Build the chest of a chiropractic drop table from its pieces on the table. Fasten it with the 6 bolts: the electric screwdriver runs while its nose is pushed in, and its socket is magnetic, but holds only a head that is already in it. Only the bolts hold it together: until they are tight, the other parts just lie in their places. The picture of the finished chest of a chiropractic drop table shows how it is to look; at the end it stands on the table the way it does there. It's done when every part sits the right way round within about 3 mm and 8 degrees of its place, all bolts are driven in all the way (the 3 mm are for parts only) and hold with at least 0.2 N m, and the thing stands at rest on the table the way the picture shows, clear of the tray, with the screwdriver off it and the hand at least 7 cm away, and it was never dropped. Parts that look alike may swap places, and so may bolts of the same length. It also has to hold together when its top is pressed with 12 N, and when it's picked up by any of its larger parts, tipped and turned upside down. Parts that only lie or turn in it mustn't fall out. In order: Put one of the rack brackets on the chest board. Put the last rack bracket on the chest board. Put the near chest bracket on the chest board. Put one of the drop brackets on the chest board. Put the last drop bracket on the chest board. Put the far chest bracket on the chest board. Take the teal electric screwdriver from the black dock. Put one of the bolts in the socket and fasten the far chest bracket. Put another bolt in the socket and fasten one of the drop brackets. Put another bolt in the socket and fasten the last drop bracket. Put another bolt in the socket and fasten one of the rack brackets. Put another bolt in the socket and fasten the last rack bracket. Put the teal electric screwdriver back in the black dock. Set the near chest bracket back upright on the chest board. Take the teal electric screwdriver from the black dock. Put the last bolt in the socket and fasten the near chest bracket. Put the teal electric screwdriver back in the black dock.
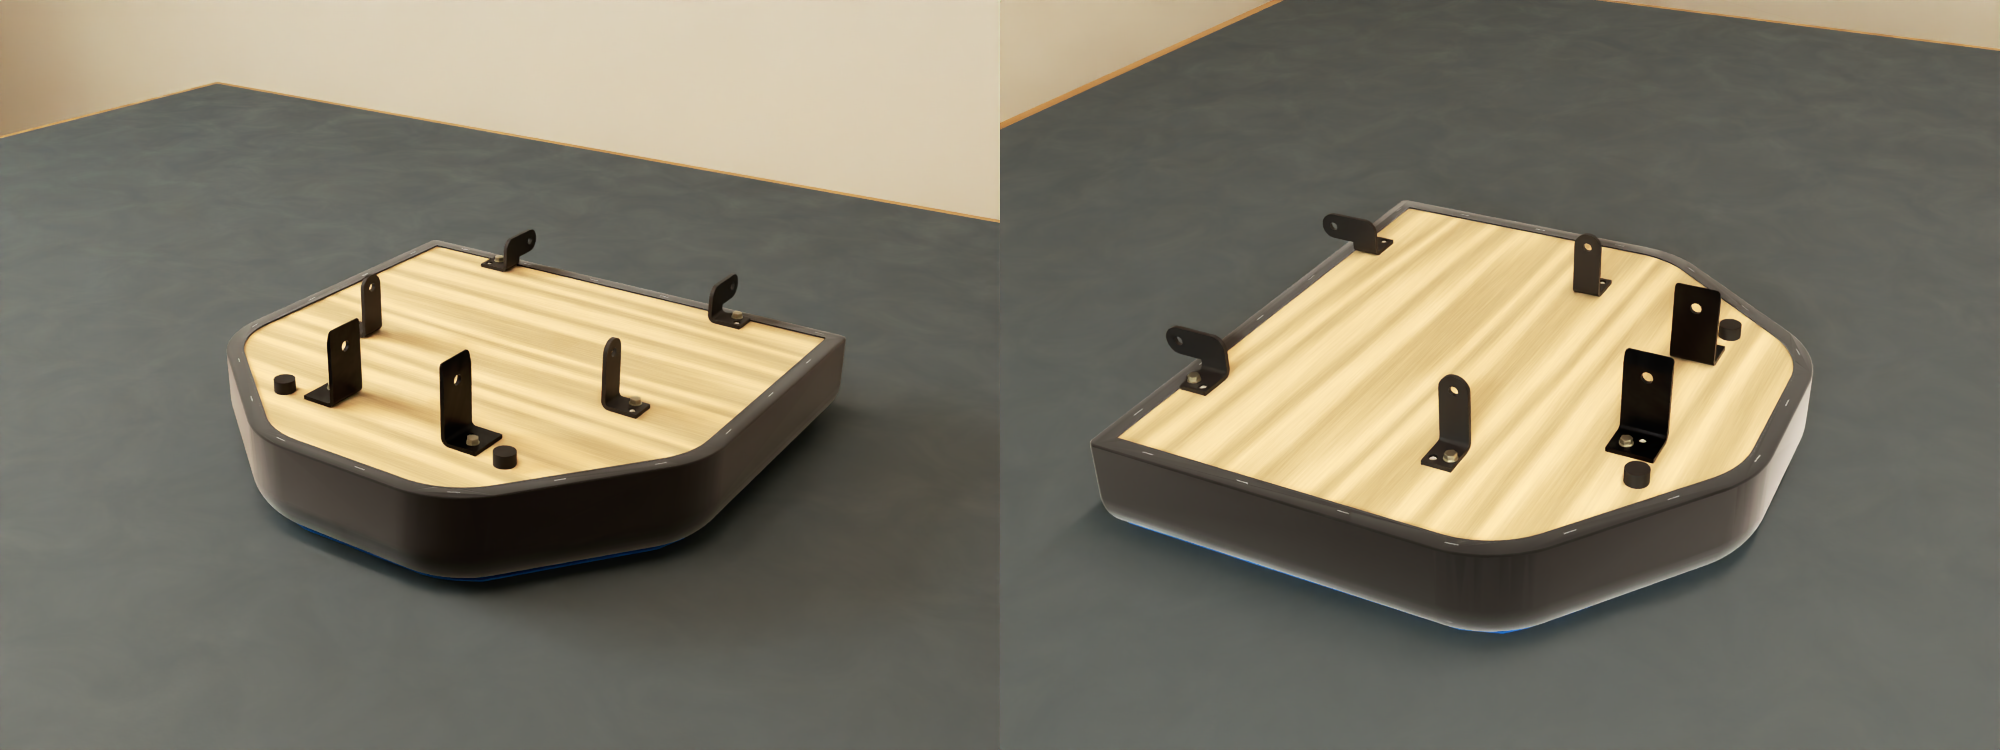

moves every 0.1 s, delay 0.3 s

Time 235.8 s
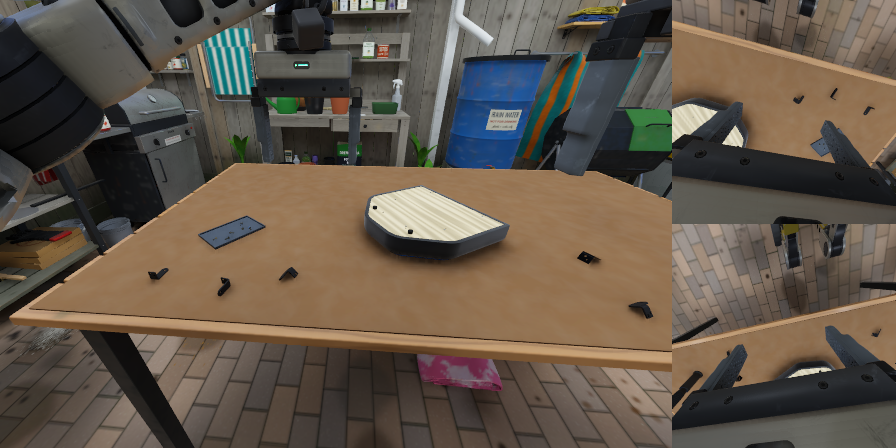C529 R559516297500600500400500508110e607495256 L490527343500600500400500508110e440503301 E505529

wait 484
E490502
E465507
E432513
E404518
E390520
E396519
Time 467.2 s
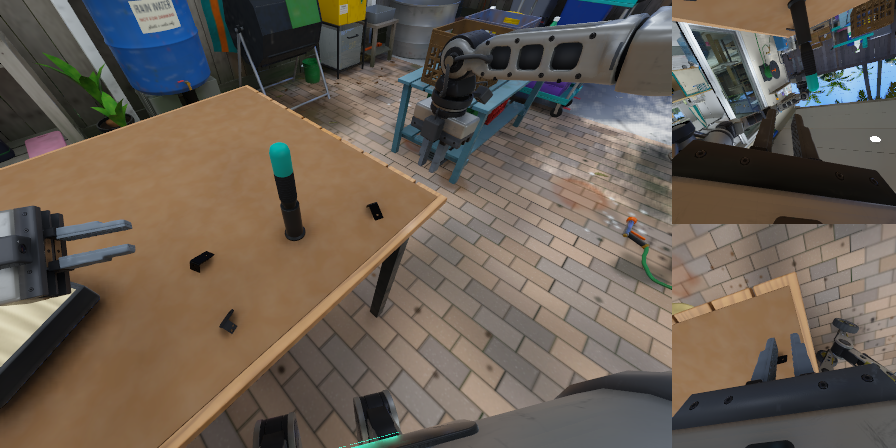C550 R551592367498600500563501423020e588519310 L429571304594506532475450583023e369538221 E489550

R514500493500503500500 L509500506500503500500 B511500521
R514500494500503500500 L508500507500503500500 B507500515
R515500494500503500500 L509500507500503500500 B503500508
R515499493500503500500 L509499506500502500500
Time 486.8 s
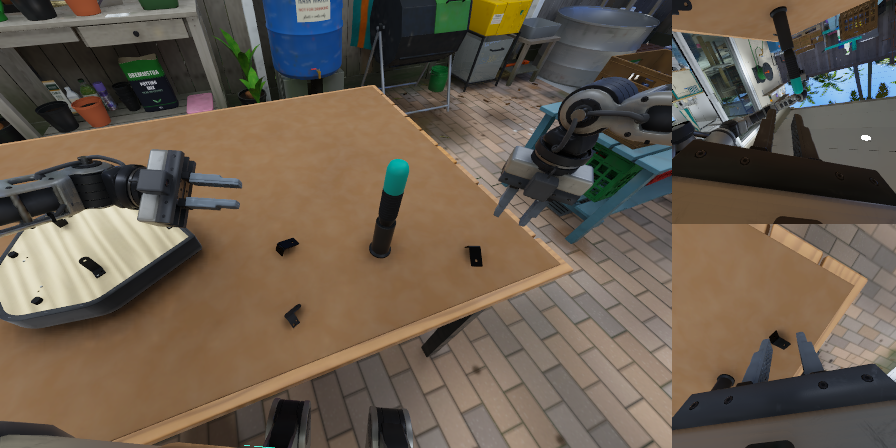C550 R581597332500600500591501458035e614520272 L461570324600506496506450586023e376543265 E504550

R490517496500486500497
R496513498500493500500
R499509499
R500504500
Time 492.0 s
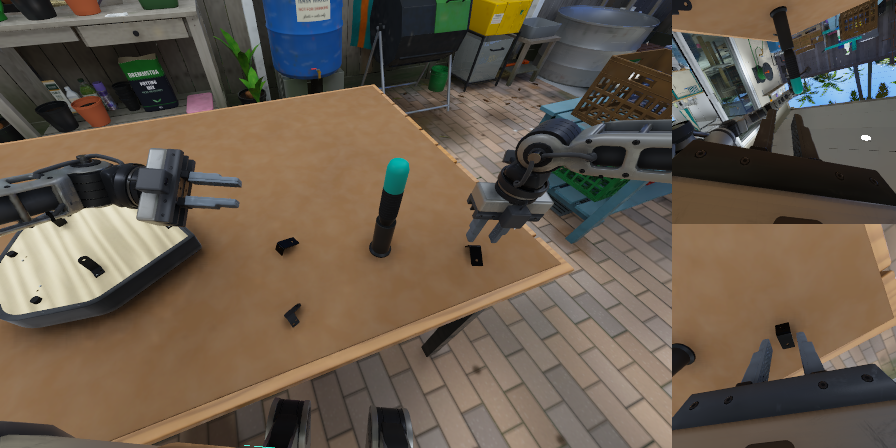C550 R573609330500600501600500495035e612525276 L461570324600506496506450586023e376543265 E504550

R500512499500499500500
R500508500
R500504500
hold
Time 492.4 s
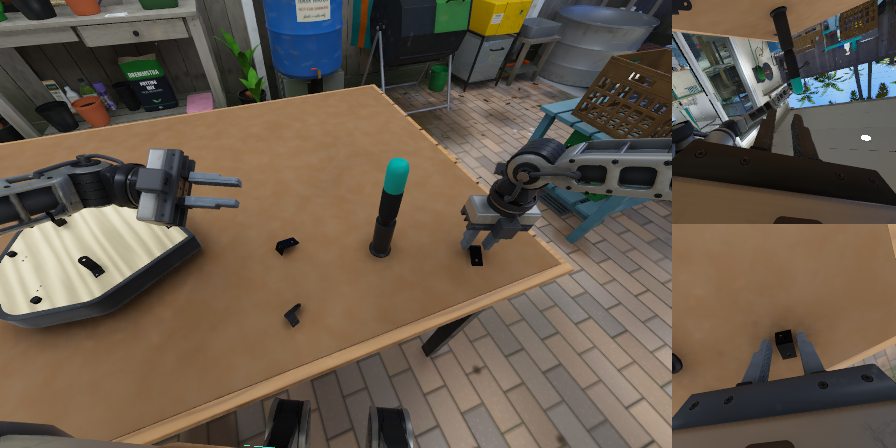C550 R573616330500600502600500498035e611528277 L461570324600506496506450586023e376543265 E504550

R500500500
R500500500500500500465
hold
R500500500
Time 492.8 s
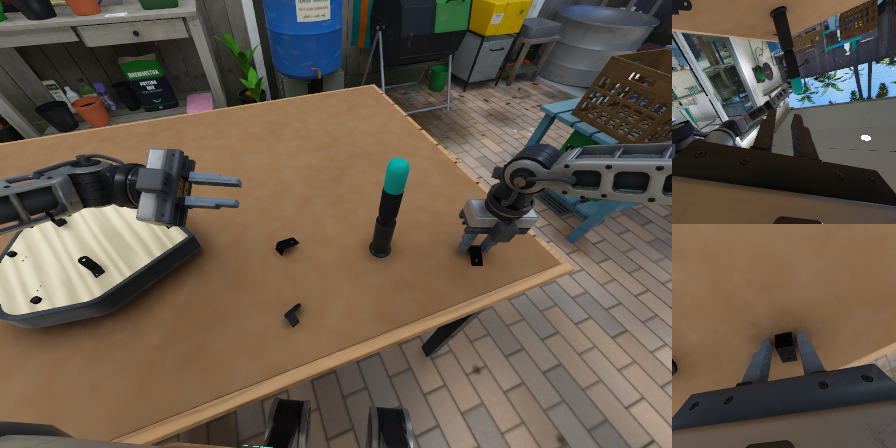C550 R573617330500600502600500498035e611528277 L461570324600506497506450586023e376543265 E504550

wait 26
R500499500 L500500501
R500495500 L502500503503500500500
R499490500 L504500507507500500503
R496482496501502501500e504489495 L506500511512500501500
R492476491502504502500 L508500515518500502494
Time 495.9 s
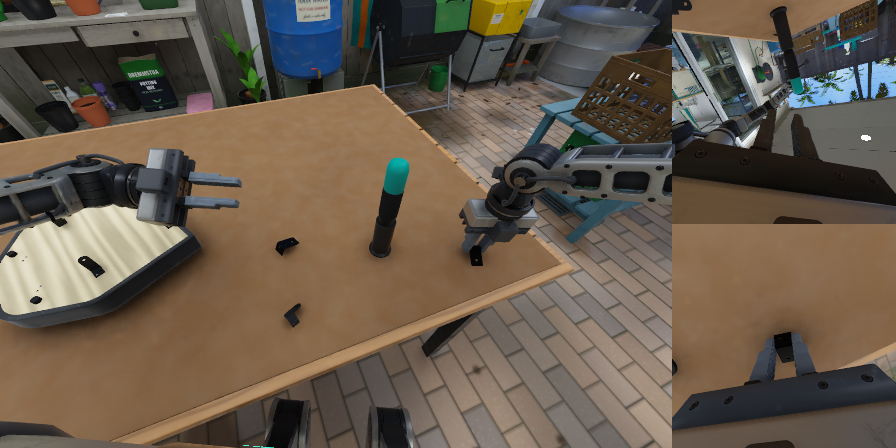C550 R573617330500600502600500498023e611528277 L461570324600506497506450586023e376543266 E504550

R485473484503506504500 L511499516523501502500
R479472479503507506500 L513500516527501502496
R472472475503509507500 L514500513530501502500
R468475474504512509500 L513501508531501502500
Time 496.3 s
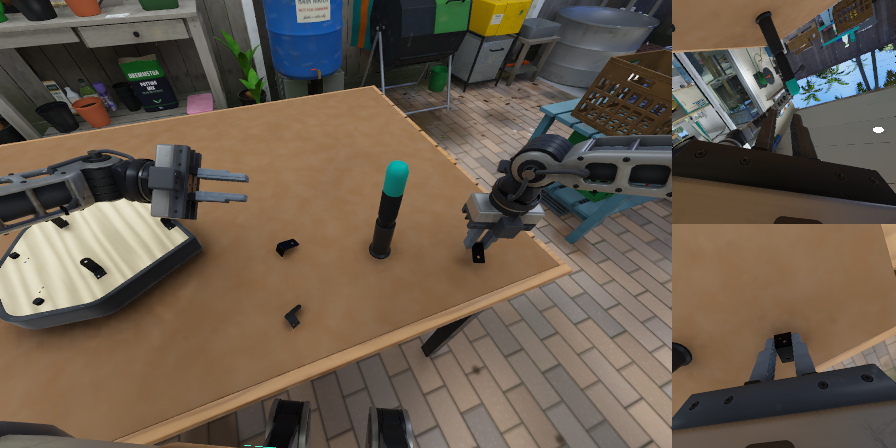C550 R570610327498600505600502494023e614525273 L464571329600508498507432573017e379546270 E504550

R465476477505513510500 L512501503531502503500
R463476481504514512500e504494492 L512500499531502503500
R460476484504514513500 L513499495531502503500
R458477486504515514500 L513500492530503503500
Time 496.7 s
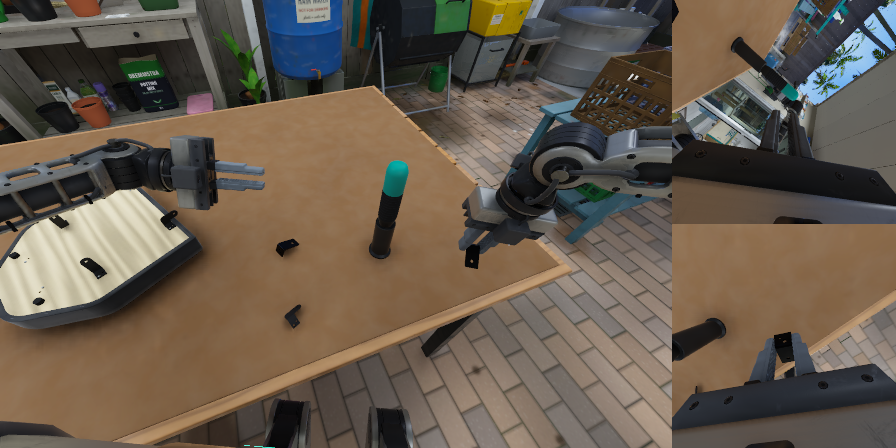C550 R558598317488598513597515479023e618522266 L470571334599512500511407536013e381548273 E504550

R456477490503516515500 L512499489530503503500
R455477495503516516500e492495512 L511500485530503504500
R453479500503516518500 L511500480529504504500
R453481504502516519500 L513500476527504503500
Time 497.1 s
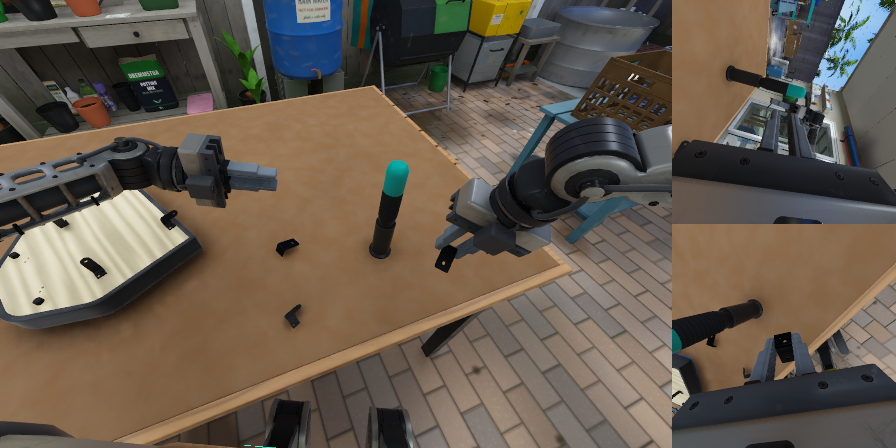C550 R540588310473593523585535460023e618520267 L476571332599516502516402489013e381550272 E504550

R454484511501515519500e482504524 L516500476523503503500
R457487518500514518500 L518501478519503503500
R464491522500512516500 L518503484513502502500
R471495522500510514500 L518503491508501501500
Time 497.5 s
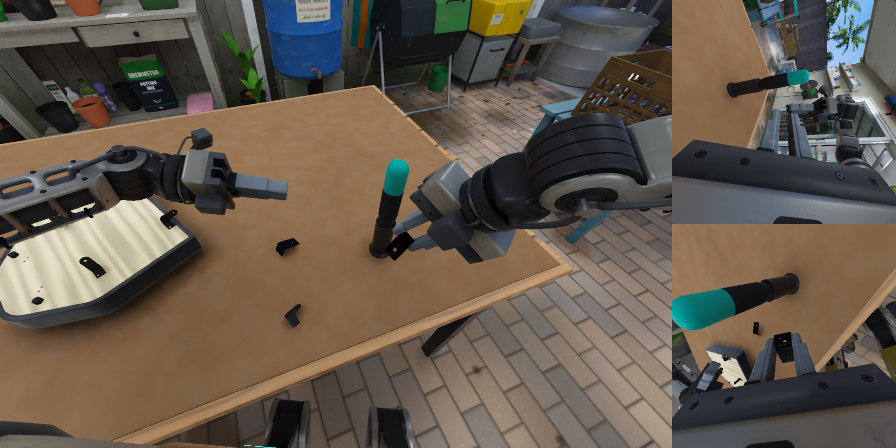C550 R522579310458584534565554446023e614519273 L480571324598519504519414453013e379549268 E504550

R480497518500507510500e489509511 L515503496
R489498512500504506500 L510502499e504501508
R495499506500502503500
L501499500
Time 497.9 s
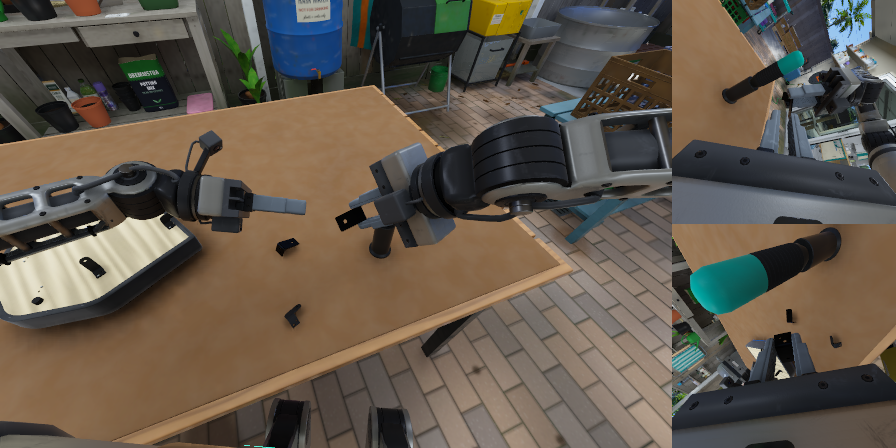C550 R505574319445572543537567436023e604524284 L489571317597521506520427434013e380551269 E504550

hold
hold
R501500500 L500500500
hold
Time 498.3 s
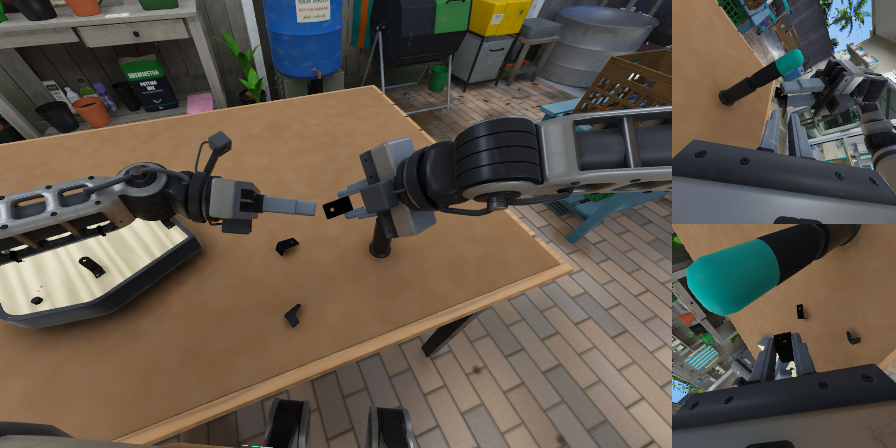C550 R503574321444570544533568435023e604524285 L491572317597522506520427434013e380550270 E504550

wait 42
L501500500
L503501501
L507502501
L510503501
L513503502
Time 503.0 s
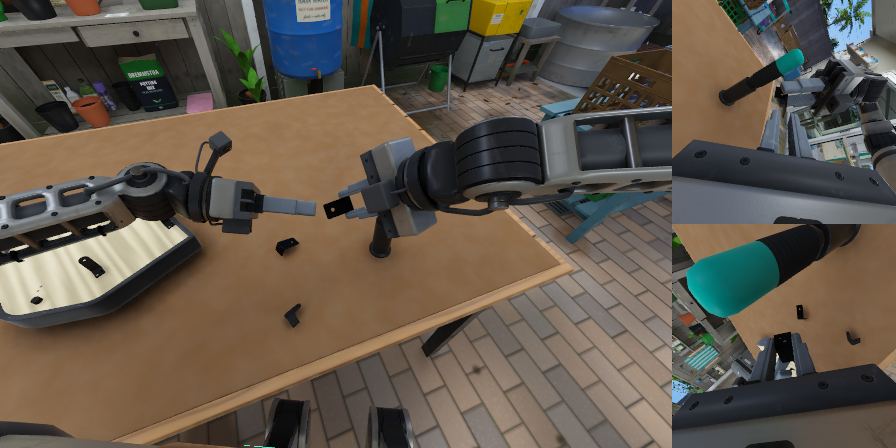C550 R503574322444570544533568435023e604524284 L491572317597521506520427435013e380551271 E504550

L514503502
L512503501
L509501500
L505500500
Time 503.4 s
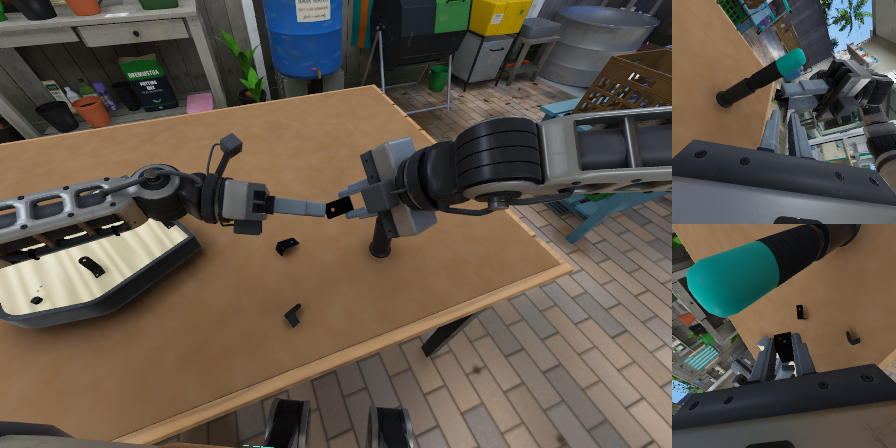C550 R503574322444570544533568435023e604524284 L496573317598521506520427434013e383553275 E504550

hold
hold
L500500500500500500487
hold
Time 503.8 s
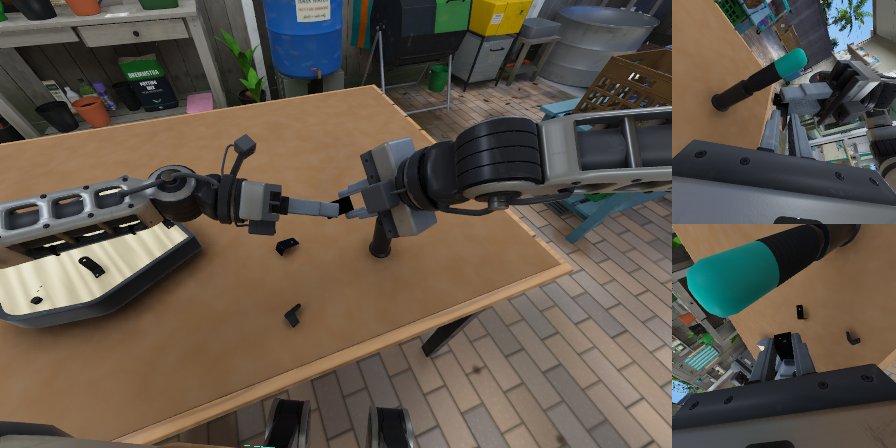C550 R503574322444570544533568435023e604524284 L499573317598521506520427434013e385553276 E504550

hold
hold
hold
hold
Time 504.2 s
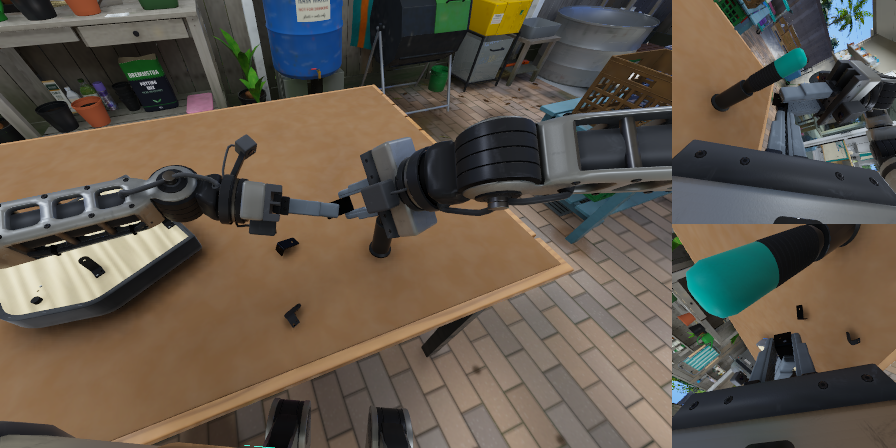C550 R503574322444570544533568435023e604524284 L499573317598521506520427434001e385553276 E504550

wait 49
R500500500500500500514
R500500500500500500508
hold
hold
R500499500
R501498499
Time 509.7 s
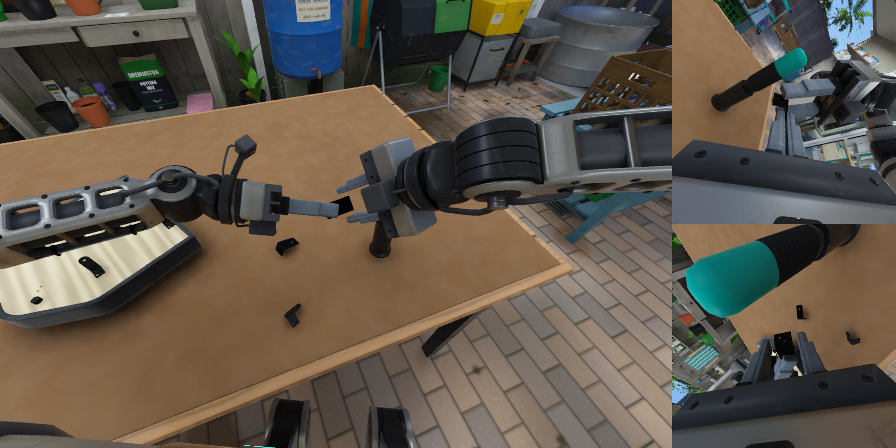C550 R503574322444570544533568435031e604524284 L499573317597521506520427434001e385553276 E504550

R503497498
R505495496
R507491494 L498499500
R510486492 L494498499499501502500
